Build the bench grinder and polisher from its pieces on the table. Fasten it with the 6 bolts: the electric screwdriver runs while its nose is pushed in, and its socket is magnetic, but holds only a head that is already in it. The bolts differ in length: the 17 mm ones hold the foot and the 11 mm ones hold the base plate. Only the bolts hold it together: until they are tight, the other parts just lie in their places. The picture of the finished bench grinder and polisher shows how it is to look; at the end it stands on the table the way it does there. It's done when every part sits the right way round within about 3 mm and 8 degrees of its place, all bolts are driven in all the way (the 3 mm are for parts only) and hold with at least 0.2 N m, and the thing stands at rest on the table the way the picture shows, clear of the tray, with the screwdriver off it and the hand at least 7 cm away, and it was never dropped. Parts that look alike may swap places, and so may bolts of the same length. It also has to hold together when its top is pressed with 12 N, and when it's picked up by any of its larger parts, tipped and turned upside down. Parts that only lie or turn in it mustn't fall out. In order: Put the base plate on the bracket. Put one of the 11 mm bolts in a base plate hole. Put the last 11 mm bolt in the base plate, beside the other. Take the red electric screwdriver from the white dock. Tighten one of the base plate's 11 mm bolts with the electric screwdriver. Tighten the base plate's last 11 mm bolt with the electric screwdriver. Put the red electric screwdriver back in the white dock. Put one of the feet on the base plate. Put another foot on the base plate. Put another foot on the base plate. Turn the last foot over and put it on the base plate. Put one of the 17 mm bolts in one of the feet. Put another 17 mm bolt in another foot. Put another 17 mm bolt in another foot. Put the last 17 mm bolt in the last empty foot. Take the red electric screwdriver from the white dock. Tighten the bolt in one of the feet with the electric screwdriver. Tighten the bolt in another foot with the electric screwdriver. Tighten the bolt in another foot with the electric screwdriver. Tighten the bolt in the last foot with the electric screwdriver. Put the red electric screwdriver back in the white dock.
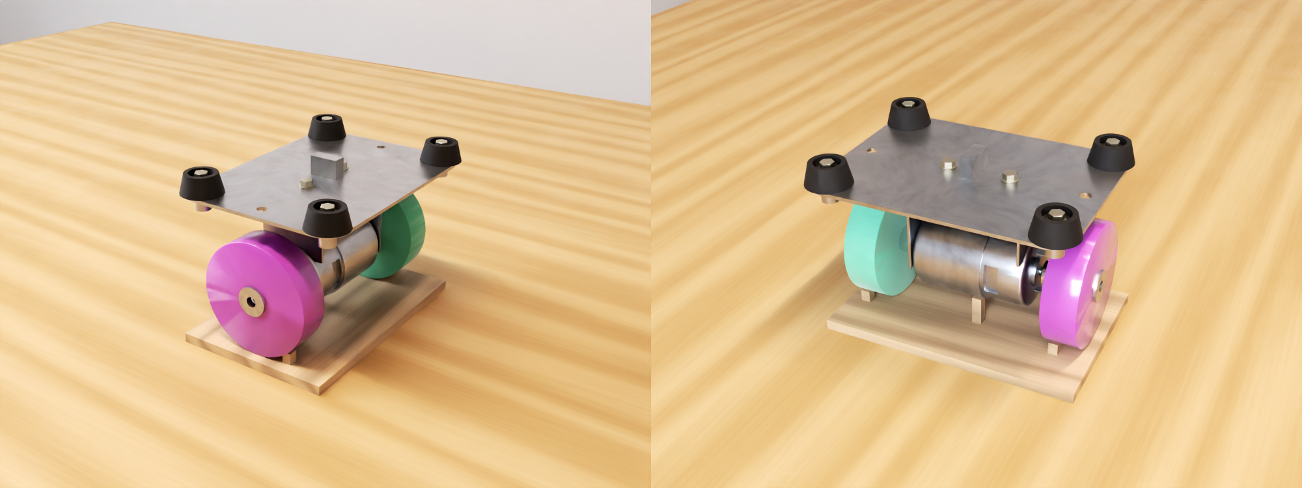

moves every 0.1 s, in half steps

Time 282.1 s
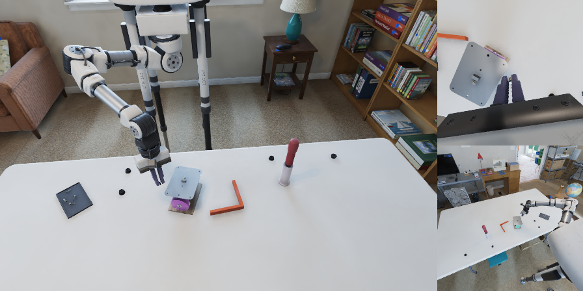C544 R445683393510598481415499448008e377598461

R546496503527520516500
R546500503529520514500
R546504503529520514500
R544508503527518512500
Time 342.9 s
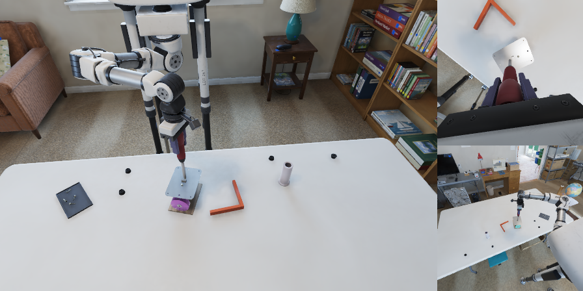C544 R465650405501600500459500409037e387597451

hold
R500500500
R500502500
hold
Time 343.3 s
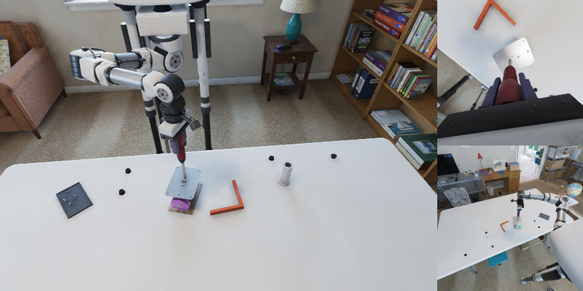C544 R465651405501600500459501409037e387597451

R498504500
R498506500
R500508500
R500508500
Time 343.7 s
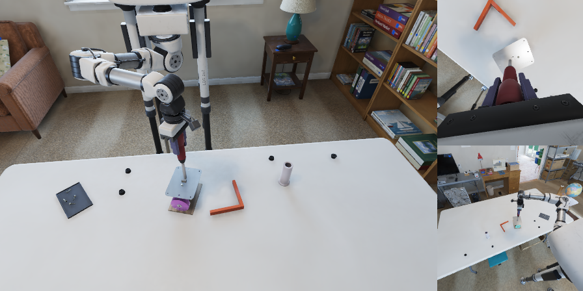C544 R465651405501600500458501409037e387597451

hold
hold
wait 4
R498504500
R498502502
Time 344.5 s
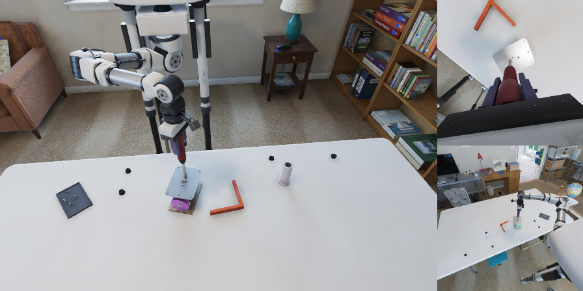C544 R465651405502600500459501409037e387597451

hold
R498502500
hold
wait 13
R498504502
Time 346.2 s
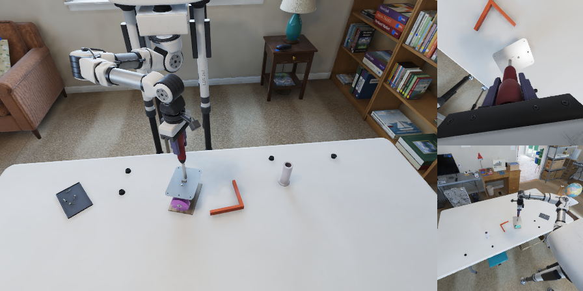C544 R465651405502600500459501409037e387597451

R498506502
R498508500
R498510500
hold
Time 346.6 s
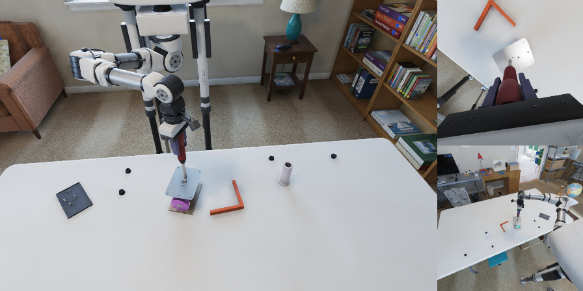C544 R465652405502600500459501409037e387598451

hold
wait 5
R498504500
R498502500
hold
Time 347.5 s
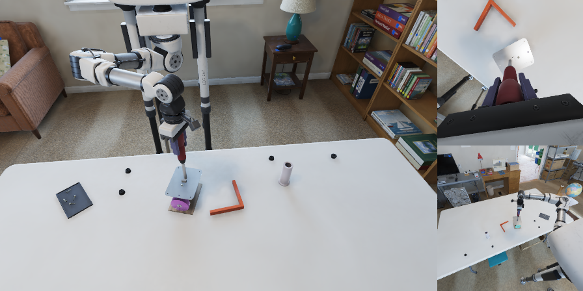C544 R465651405502600500459501409037e387597451

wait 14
R498502500
R498498502
R498494502
R496490502
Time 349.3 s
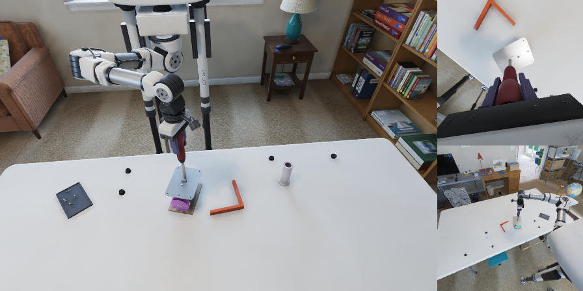C544 R465651405501600500458501409037e387597452

R494486504
R490484505
R490486505
R492490505
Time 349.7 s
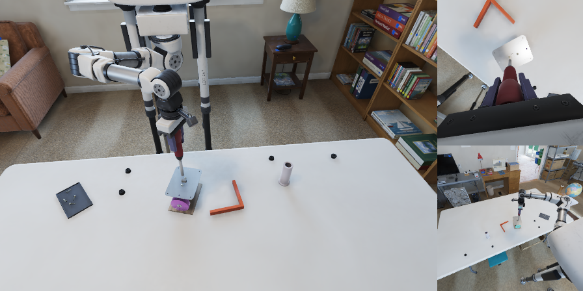C544 R463648406501600500459500409037e386596453

R496494504
hold
R500496500
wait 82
R502498498502500502500
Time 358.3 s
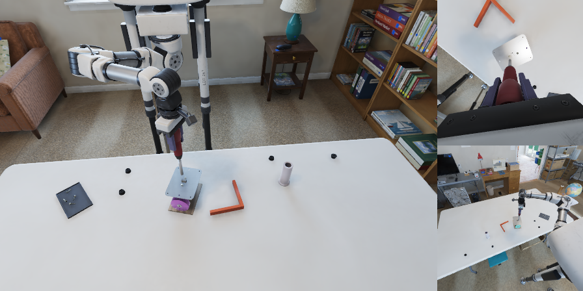C544 R462648406501600500459500409037e385595453

R508500497502500504500
R514500495502500506500
R519498491504500506500
R523500490505500508500
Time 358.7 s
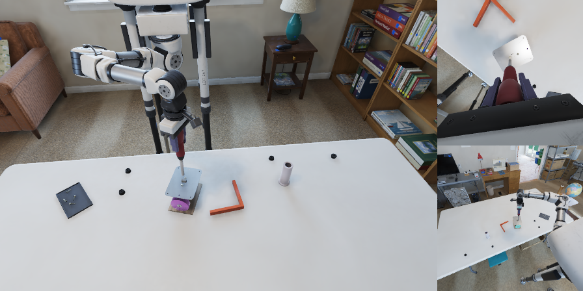C544 R465648405497600502458501409037e390594450

R523502490505500508500
R521502489503500508500
R515504493502500506500
R508506497
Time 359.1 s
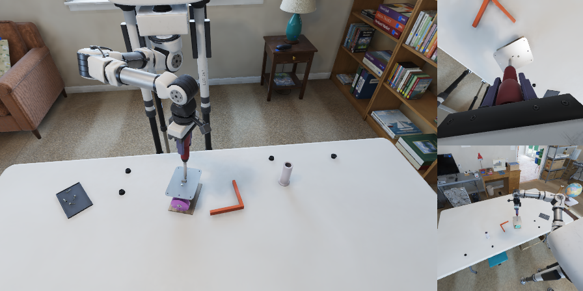C544 R470649403491599506458501409037e397593446

R502506498
hold
R500500500
hold
hold
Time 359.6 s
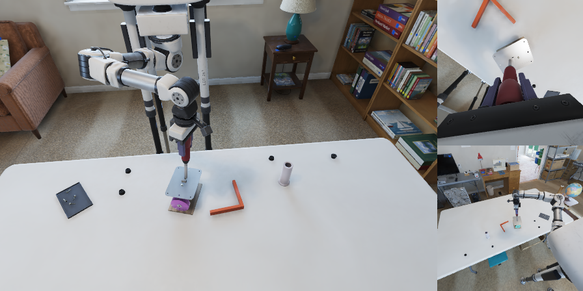C544 R470650402491599505458501409037e398594445

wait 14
R498498502
R496498502
hold
R500500500
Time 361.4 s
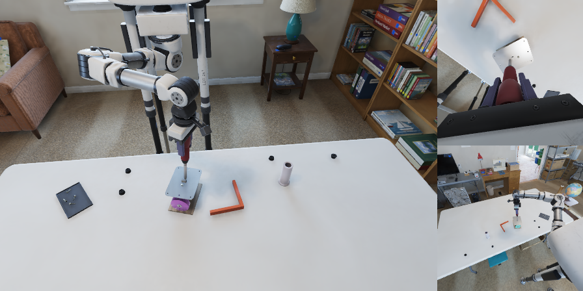C544 R469650402491599505458501409037e397594445

R500500500
hold
hold
R500500500
hold
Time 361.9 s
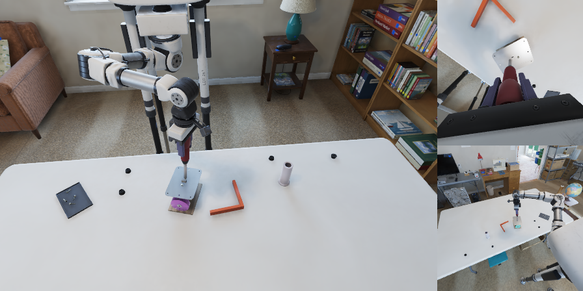C544 R469651402491599505458501409037e397594445

R500502500
hold
R500502502
hold
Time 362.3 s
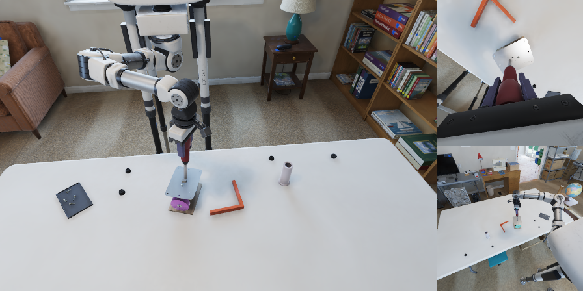C544 R469652402491599506458501409037e397595445

R500502500
R500502500
R500504500500500500500
hold
hold
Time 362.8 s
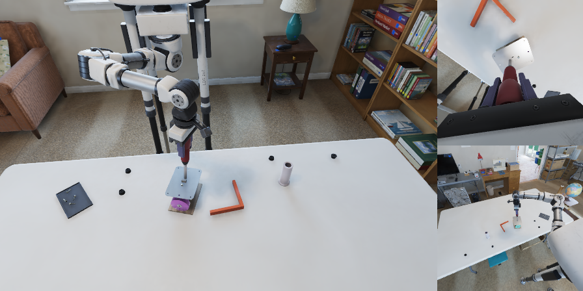C544 R469652403490599506458501409037e397595445

hold
hold
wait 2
R498502500
R498500500
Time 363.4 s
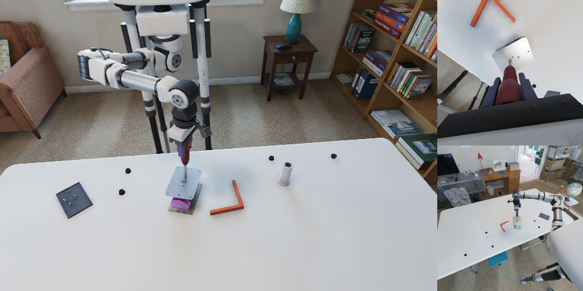C544 R469652403490599506458501409037e397595445

hold
R500500500
hold
hold
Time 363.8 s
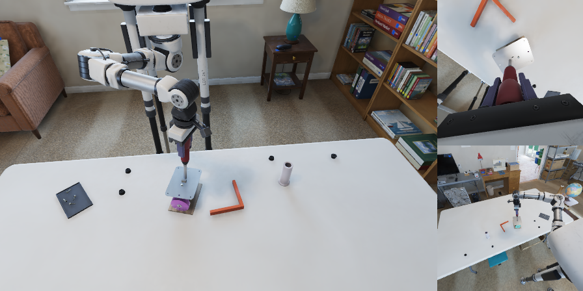C544 R469652403490599506458501409037e397595445

hold
hold
hold
hold
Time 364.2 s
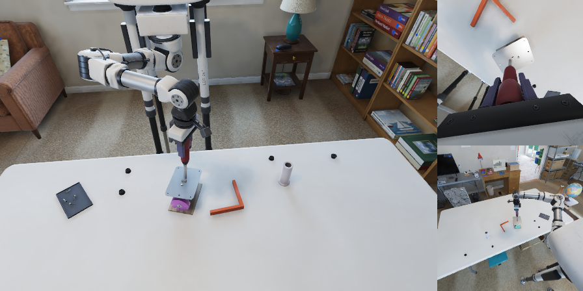C544 R469652403491599506458501409037e397595445

hold
hold
hold
hold
hold
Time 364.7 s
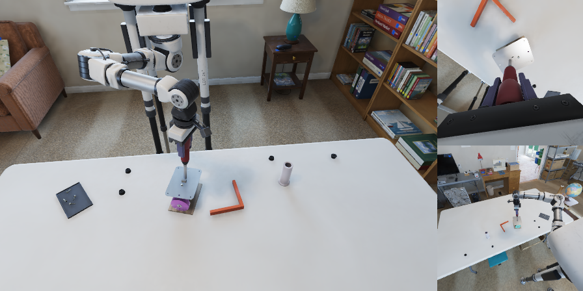C544 R469652403491599506458501409037e397595445

hold
hold
hold
hold
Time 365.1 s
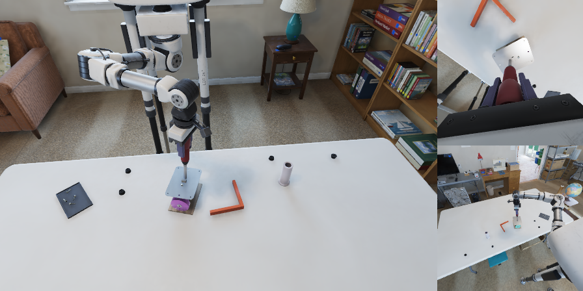C544 R469652403491599506458501409037e397595445

hold
hold
hold
hold
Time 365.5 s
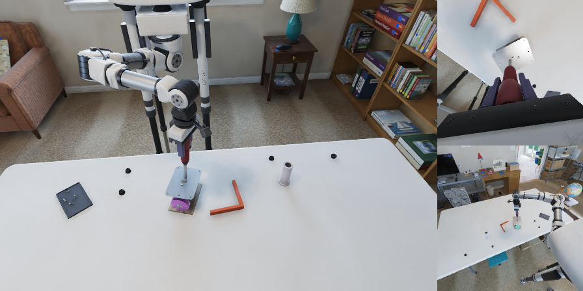C544 R469652403491599506458501409037e397595445

hold
hold
hold
hold
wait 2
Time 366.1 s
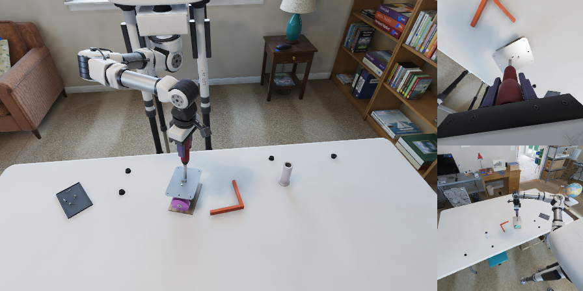C544 R469652403491599506458501409037e397595445

hold
hold
hold
hold
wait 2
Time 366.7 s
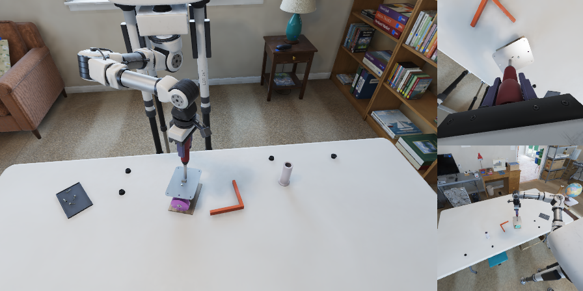C544 R469652403491599506458501409037e397595445

hold
hold
hold
R498500500
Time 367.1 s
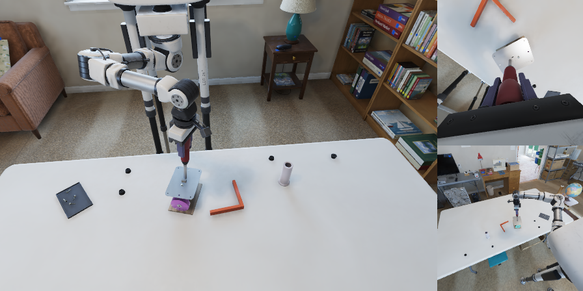C544 R469652403491599506458501409037e397595445

R494500502498500496500
R490500505497500492500
R487498509495500490500
R487498509493500489500
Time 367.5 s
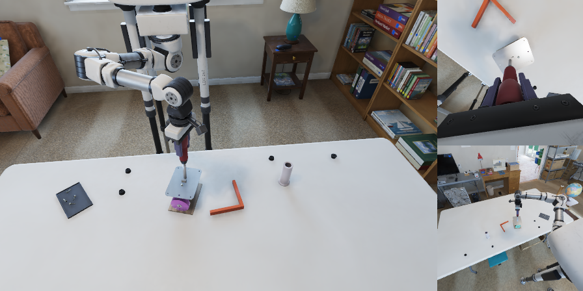C544 R468652403495600504458501409037e392595448

R487498507495500492500
R492500505496500494500
hold
hold
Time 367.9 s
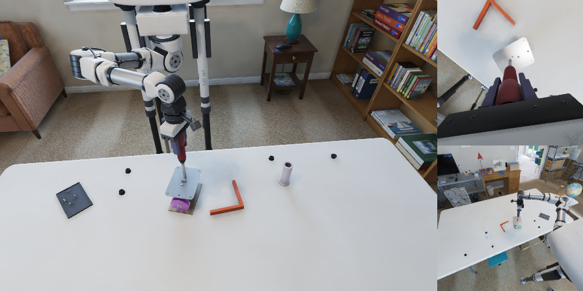C544 R465652405500600500458500409037e388597451

hold
hold
hold
hold
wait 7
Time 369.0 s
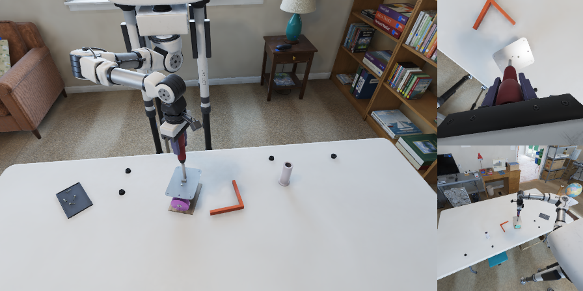C544 R465652405500600500458500409037e388596451

hold
hold
hold
hold
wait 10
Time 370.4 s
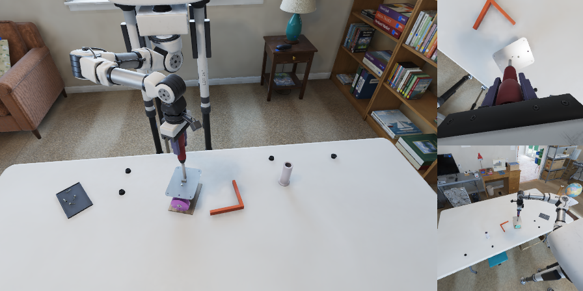C544 R465652405500600500458500409037e388596451

hold
hold
hold
hold
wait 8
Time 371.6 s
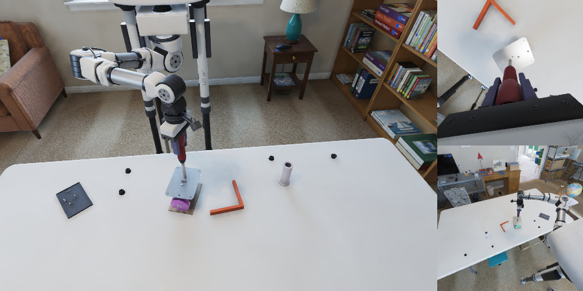C544 R465652405500600500458500409037e388596451

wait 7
R500502500
R500504500
R500506500
R500506500
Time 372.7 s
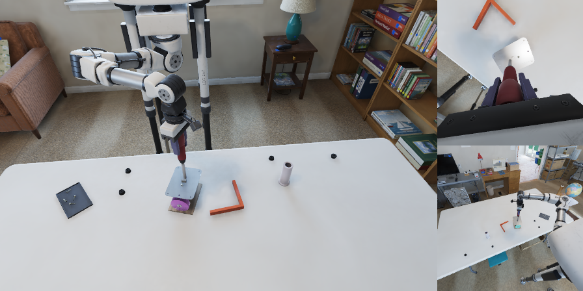C544 R465652405500600500458500409037e388597451

R500506500
R500506500
R500506500
R500506500
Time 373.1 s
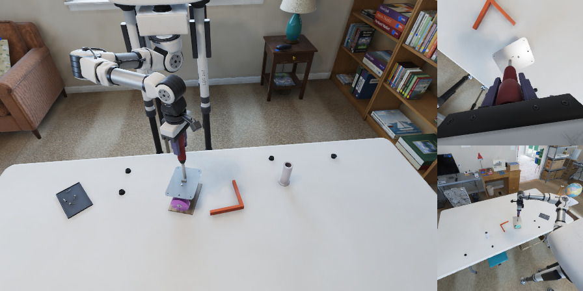C544 R465652405500600500458500409037e388597451

R500508500
hold
hold
hold
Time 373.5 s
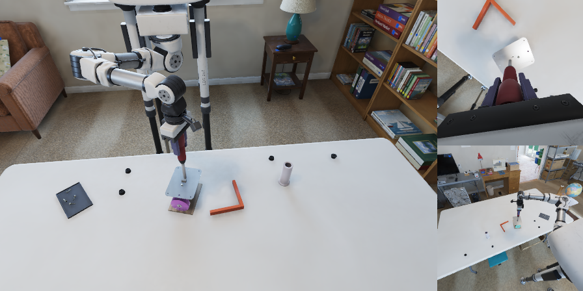C544 R465652405500600500458500409037e388597451

hold
R500508500
hold
hold
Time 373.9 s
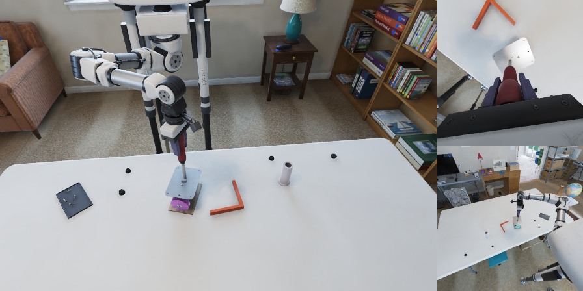C544 R465653405500600500458500409037e388597451

hold
hold
Re500494502
hold
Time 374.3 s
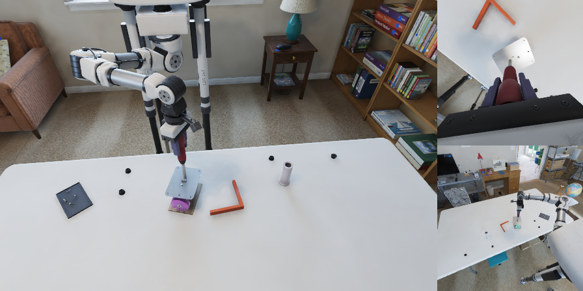C544 R465653405500600500458500409037e388596451

hold
hold
hold
hold
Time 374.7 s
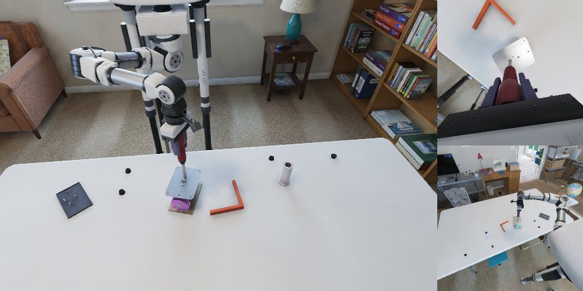C544 R465653405500600500458500409037e388596451

hold
hold
hold
hold
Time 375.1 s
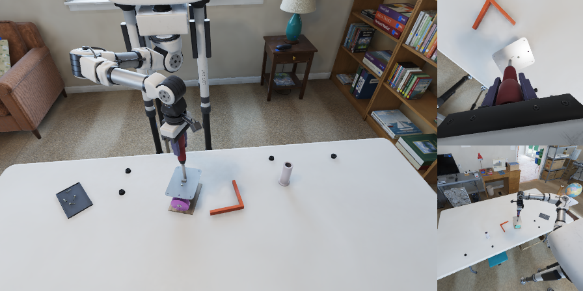C544 R465653405500600500458500409037e388596451

hold
hold
R500506500
R500508500
hold
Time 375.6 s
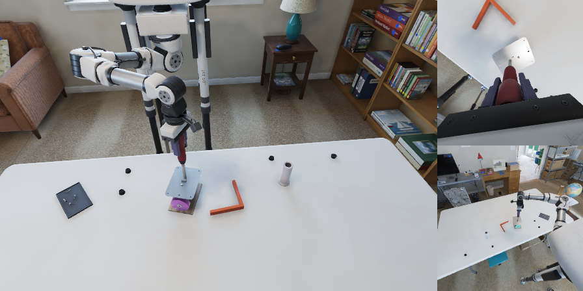C544 R465653405500600500458500409037e388596451

hold
R500508500
hold
hold
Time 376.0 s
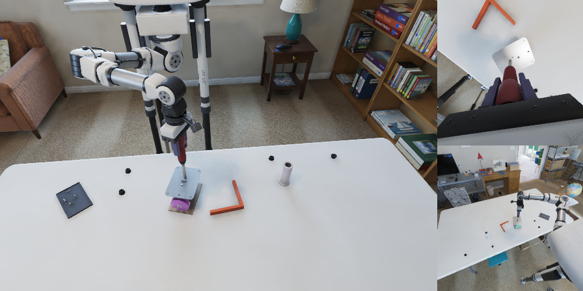C544 R465653405500600500458500409037e388596451

hold
R500508500
hold
hold
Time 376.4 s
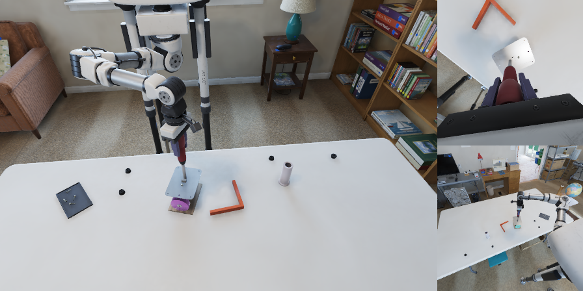C544 R465653405500600500459500409037e388596451

hold
hold
hold
hold
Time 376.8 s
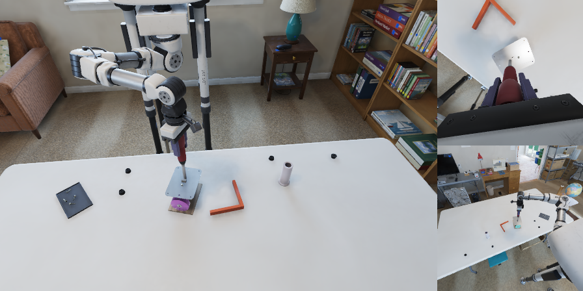C544 R465653405500600500459500409037e388596451

Re500494502
hold
hold
hold
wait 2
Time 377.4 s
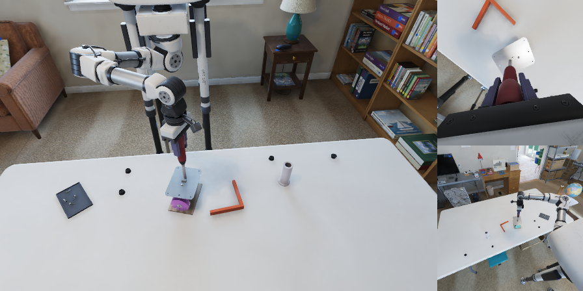C544 R465653405500600500458500409037e388595451

hold
hold
hold
hold
